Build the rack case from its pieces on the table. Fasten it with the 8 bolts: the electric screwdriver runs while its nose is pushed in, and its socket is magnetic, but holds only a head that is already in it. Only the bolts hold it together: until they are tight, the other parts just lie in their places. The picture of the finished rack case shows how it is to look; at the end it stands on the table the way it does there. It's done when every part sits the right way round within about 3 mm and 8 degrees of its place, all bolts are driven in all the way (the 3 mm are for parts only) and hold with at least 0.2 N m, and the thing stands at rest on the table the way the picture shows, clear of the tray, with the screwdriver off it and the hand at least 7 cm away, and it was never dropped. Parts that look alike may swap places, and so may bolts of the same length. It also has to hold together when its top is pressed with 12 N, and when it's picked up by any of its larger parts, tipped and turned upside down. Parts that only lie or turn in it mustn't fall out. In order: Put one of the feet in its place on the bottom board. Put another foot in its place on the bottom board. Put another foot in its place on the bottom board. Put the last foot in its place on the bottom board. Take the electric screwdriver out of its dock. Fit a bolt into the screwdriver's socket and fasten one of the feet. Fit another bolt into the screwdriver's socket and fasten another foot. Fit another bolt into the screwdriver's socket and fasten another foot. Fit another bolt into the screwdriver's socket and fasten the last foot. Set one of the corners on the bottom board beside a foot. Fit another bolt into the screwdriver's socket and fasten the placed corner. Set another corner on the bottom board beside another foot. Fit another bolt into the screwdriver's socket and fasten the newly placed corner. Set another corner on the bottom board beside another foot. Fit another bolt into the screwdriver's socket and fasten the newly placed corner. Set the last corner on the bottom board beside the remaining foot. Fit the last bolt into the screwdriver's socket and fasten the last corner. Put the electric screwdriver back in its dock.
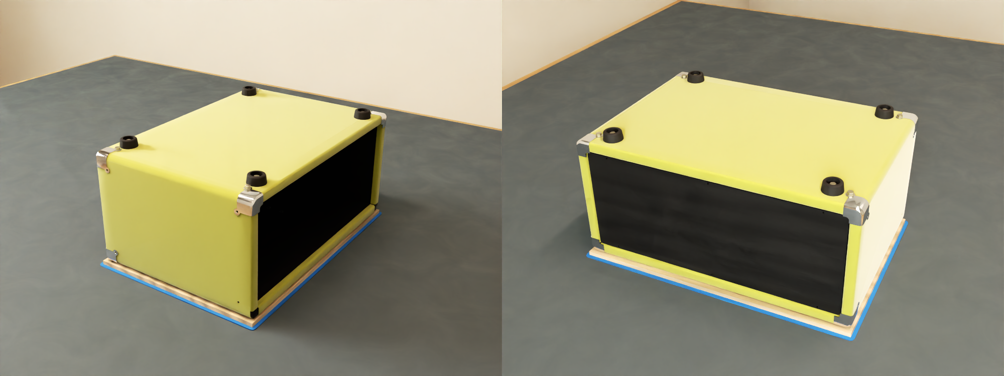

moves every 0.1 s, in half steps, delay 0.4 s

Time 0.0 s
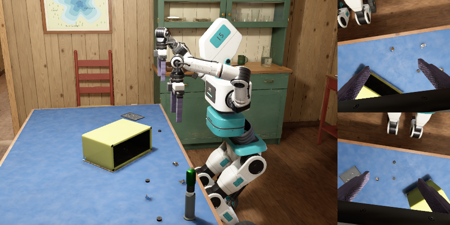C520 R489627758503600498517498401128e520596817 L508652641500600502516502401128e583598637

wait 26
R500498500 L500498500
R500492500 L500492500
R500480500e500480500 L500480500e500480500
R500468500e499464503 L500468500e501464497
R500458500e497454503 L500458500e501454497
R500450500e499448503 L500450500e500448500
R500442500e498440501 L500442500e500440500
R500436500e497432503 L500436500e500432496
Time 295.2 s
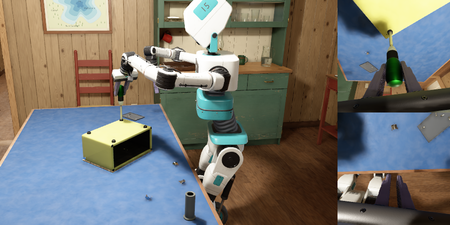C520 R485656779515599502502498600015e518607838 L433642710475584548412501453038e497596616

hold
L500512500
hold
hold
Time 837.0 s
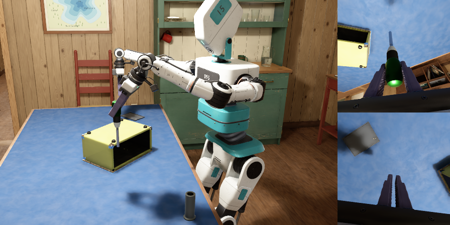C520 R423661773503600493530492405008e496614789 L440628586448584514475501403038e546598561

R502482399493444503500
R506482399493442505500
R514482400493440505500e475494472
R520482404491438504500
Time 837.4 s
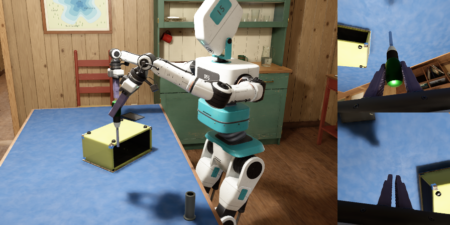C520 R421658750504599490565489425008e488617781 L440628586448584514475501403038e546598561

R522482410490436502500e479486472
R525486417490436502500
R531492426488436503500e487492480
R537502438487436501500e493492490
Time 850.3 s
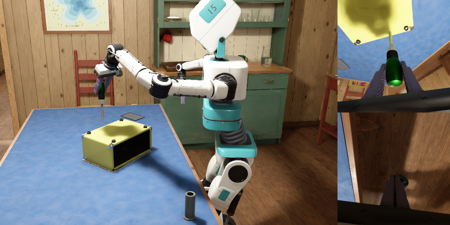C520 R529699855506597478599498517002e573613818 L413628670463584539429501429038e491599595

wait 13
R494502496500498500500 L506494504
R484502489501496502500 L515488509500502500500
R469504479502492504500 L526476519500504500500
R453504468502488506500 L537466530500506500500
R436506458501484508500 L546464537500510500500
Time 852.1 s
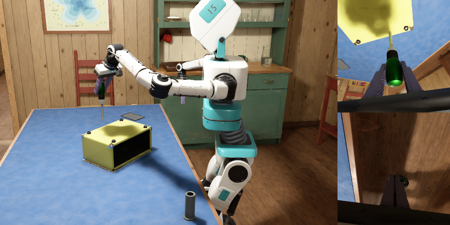C520 R528699855506597478599498517002e573613818 L413628670463584539429501429038e491599595

R424506450502480510500 L548470536500510500500
R417504444505478511500 L539480529500508500500
R415500445506478513500 L528490519500508500500
R416496447506478513500 L516496511
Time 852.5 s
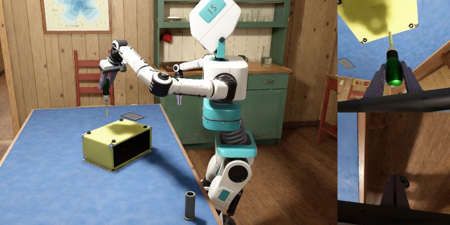C520 R519700848504598480597502526002e572614818 L421622676464584540426501433038e491596596

R415492445506476513500
R414490443508476514500
R415488445508478514500
R415484445508478514500
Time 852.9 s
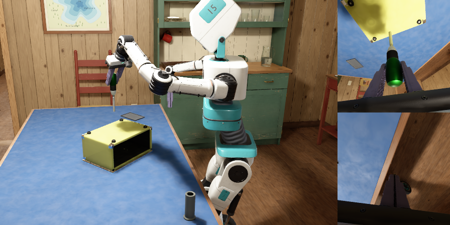C520 R500700836499599484590508542002e568618818 L427619681467584542422501437038e491595596

R418480442508476514500
R421478443509476516500
R421478443509478516500
R422476440510478518500e460506487
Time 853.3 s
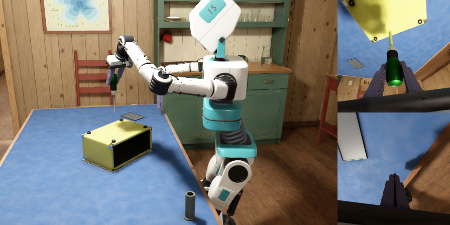C520 R482697823491599489580514558002e560623816 L427619681467584542422501437038e491595597

R424472439510478518500
R425470439512478517500
R426468436512478517500
R428466435510476518500
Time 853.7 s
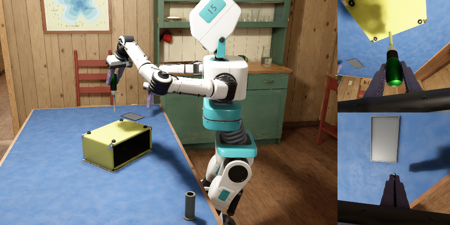C520 R465693810481598494567517572002e551625813 L427619681467584542422501437038e491595596

R432464434510476518500
R433464431511478519500
R438462431511478519500
R440462428511478519500
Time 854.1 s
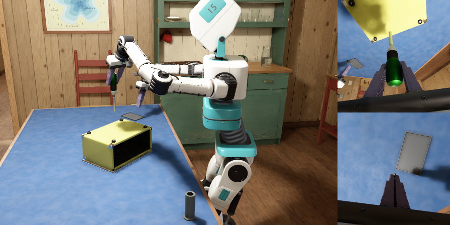C520 R449686796470595497550518584002e542627809 L427620681467584542423501437038e491595596

R441462425511478519500
R444462422511476519500
R449462417511476519500e464494476
R453462416509478520500
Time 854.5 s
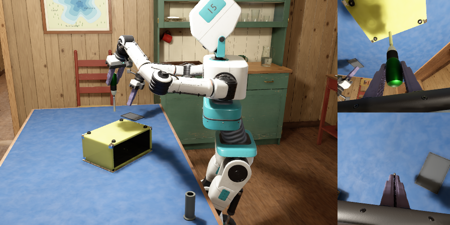C520 R435678780457590499533517593002e534628804 L427619681467584542423501437038e491595596

R456462414509476520500
R460464408510476522500
R464466407508476523500
R468468405507476521500
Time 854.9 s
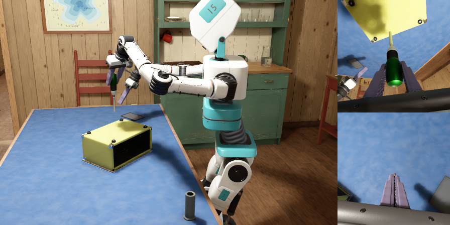C520 R424670763445583497513512598002e525628798 L427620681467584542422501437038e491595596

R472470405505476522500
R479474402505476522500
R485476400504474520500
R491478399502474521500
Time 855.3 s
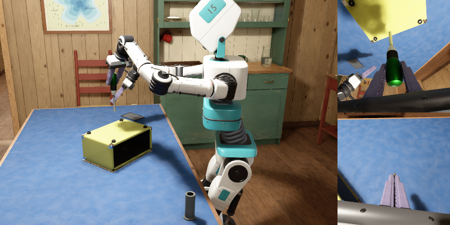C520 R416662742433574491493506600002e519628791 L427619681467584542422501437038e491595596

R498480399501476522500
R508486398498476520500
R514490396498474520500
R522498399495474519500
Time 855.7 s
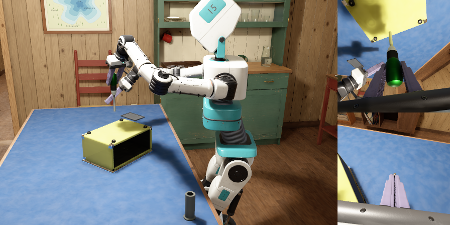C520 R412657721425563479474500597002e514630785 L427619681467584542423501437038e491595596

R531504401493476518500
R541512408491476519500
R552520419488476518500
R556526434487480514500
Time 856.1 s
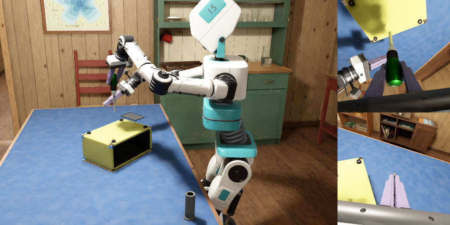C520 R415656698422551464456496590002e512634780 L427619681467584542422501437038e491595596

R555528450487484510500
R545524468488488507500
R530520485492492506500
R517512493
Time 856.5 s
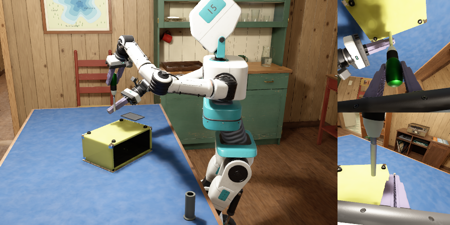C520 R426660681423537448442497582002e516644778 L427619681467584542422501437038e491595596

hold
hold
hold
hold
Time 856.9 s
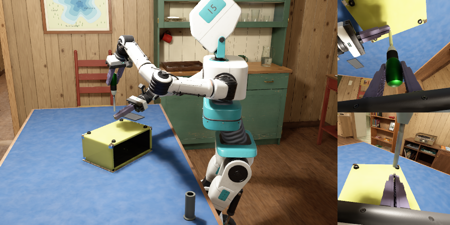C520 R433664676425530441438499578002e521650779 L427619681467584542422501437038e491595596

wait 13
L503504501
L503512501
L501520502
L500524500
L502522499
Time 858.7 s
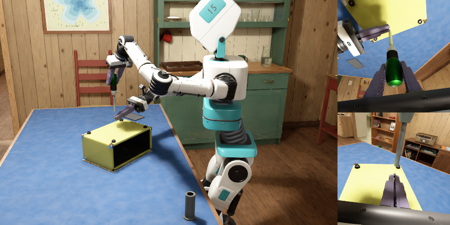C520 R433664676425530441438499578002e521650779 L427619681467584542422501437038e491596596

L502514499
R501498502 L500510500
L500508500
R500498500500498500500 L500508500
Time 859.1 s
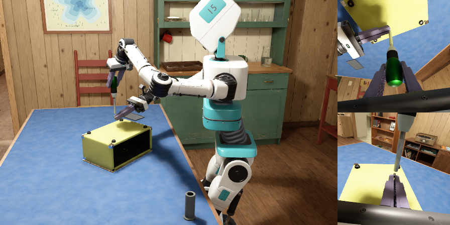C520 R433664676425530441438499578002e521650779 L427624681467584542423501437038e491598595

R501494497 L502512499
L502512499
hold
L500508500
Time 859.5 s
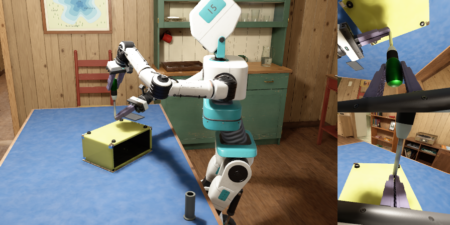C520 R433665676426531441438499578002e521649779 L427626682467584542422501437038e491599595

hold
L503508501502500499500
hold
R499496498498500501490
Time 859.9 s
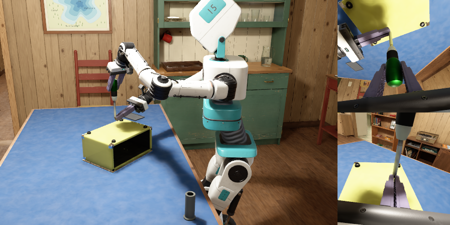C520 R433665676426532441437499578001e521649779 L427627681466584542423501437038e491600594

hold
R500500500500500500500 L500498500500500500500
hold
hold
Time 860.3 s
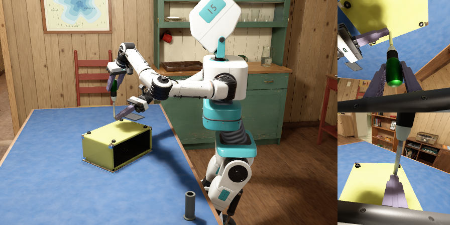C520 R433665676426532440437499578000e521649779 L427627681465584542423499436038e492600594

R501502502 L503502501
hold
hold
hold
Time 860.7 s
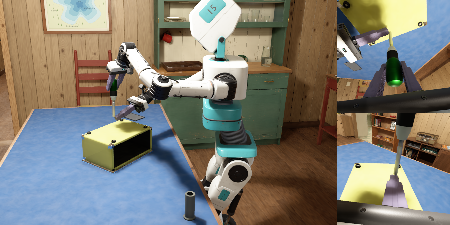C520 R433665676426532440437499578000e521649779 L427627681464584542423499436038e492600594

hold
hold
R500500500500500500515
hold
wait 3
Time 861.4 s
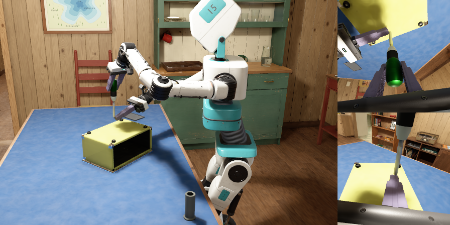C520 R433665676426532440437500578000e521649779 L427627681464583542423499436038e492600594

hold
hold
R500500500
hold
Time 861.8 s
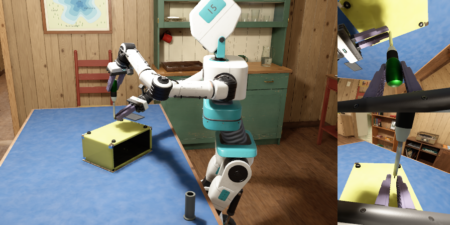C520 R433665676426532440437499578015e521649779 L427628681465584542423499436038e492600594

hold
hold
hold
hold
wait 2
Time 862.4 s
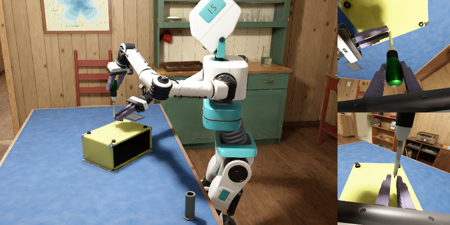C520 R433665676426532440437500578015e521649779 L427627681465584542423499436038e492600594

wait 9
R507496506
R516492513 L500496500
R529488527501500497500 L493494494
R542488541504500494500 L481492486500498500500
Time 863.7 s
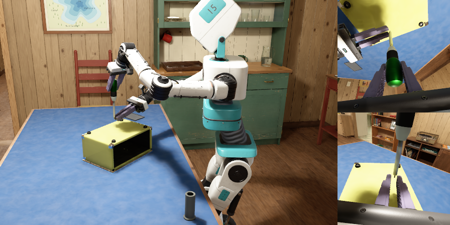C520 R433665676426532440437500578015e521649779 L427627681465584542423499436038e492600594

R553488558509502485500 L464494476500496500500
R561492570513502475500 L448496466500494500500
R565496579520502465500e516428558 L432498453502492499500
R569502584525502457500 L420500447502490499500
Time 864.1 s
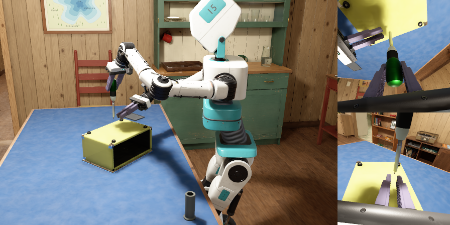C520 R439663682427534441437500578015e524647786 L425627680465584542423500436038e492600594

R571502589527504451500 L418508446500488500500
R573502593530506448500 L420516447500488500500
R576500591532506447500 L431524456500490500500
R578498590533506446500 L446528465500490500500
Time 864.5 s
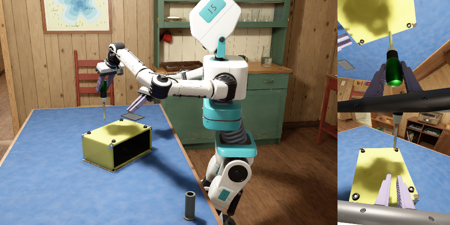C520 R453661699437558449440504580015e528632798 L411627670464584541427501432038e491599597

R577498593534508448500 L466528478498492501500
R577494593534508448500 L481522486499494503500
R575492594535508450500 L493510494
R573492593535508454500 L499502498
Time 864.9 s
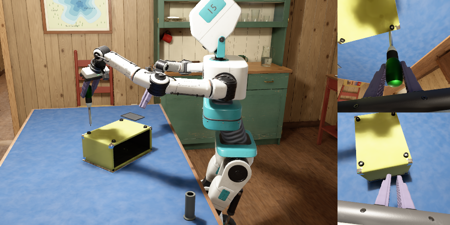C520 R470660719463587468446507584015e529619803 L395632660462584538432502426038e489599604

R567492584531508460500e499464503
R557490571526506469500e505456507
R542492552519504479500e507462506
R527496532512502486500e506470504
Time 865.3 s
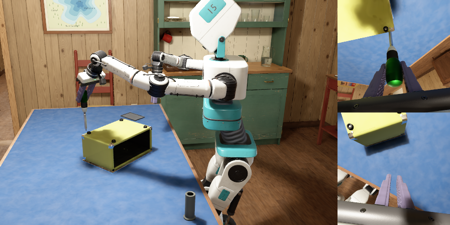C520 R485659738495600493454504588015e527613803 L393635658460584537434501425038e488600605

R514500518507502491500 Le501500506
Le500506511
R502500499500500500500 Le500506511
L500496500e500504511
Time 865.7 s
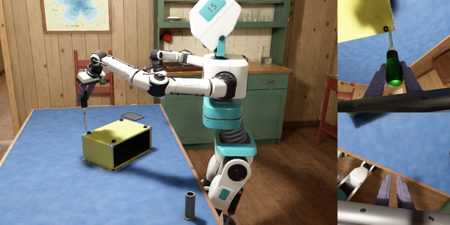C520 R495657750512599507457499590015e529605804 L393635658460584537434501425038e488599604

Re502496499
Le500500504
R498496501
hold
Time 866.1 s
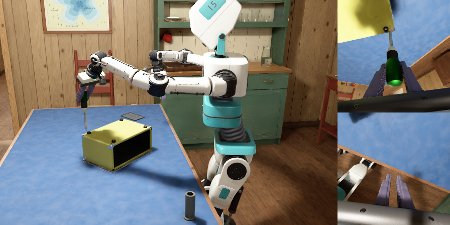C520 R495657751513599508457498590015e529605804 L393635658460584537434501425038e488600604

hold
hold
hold
hold
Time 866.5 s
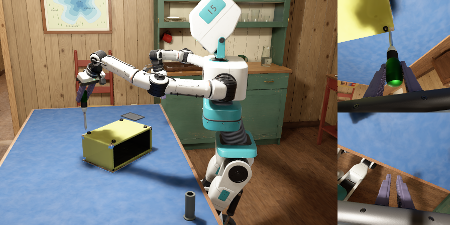C520 R495657751513599508457498590015e529604804 L393635658460584537434501425038e489600605

hold
hold
hold
hold
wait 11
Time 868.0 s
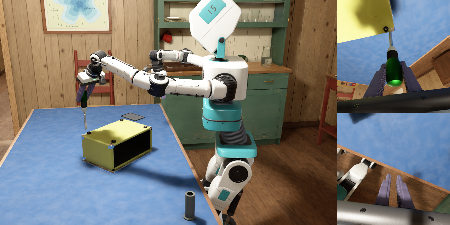C520 R495657751513599508457498590015e529604804 L393635658460584537434501425038e489600605

hold
hold
hold
hold
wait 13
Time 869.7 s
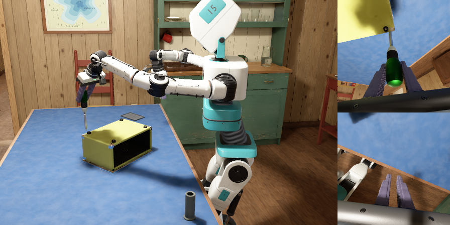C520 R495657751513599508457498590015e529604804 L393635658460584537434501425038e489600605

hold
hold
hold
hold
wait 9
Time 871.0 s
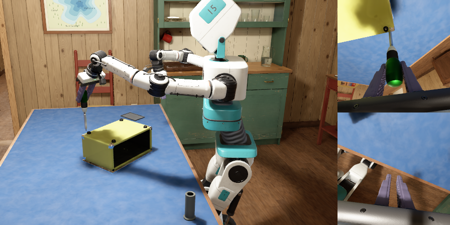C520 R495657751513599508457498590015e529604804 L393635658460584537434501425038e489600605

hold
hold
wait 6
L502502499
L502508499
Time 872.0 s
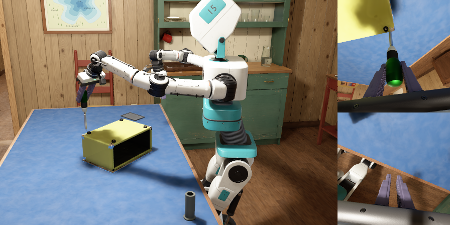C520 R495657751513599508457498590015e529604804 L393635658460584537434501425038e489600605

L501514497
L501518497
L501518497
L502512499
L501506502
L501504502
